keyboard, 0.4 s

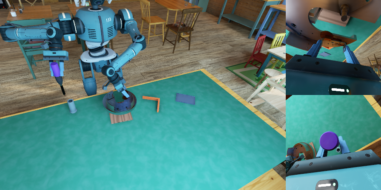R -424 535 747, 5 82 -57, -100 0 -9, 35. L -72 741 868, 48 87 14, -30 0 96, 72. Base. Camera 876, 4 66 75, 100 -6 0

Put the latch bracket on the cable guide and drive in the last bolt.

R> x34 L> r1 x10
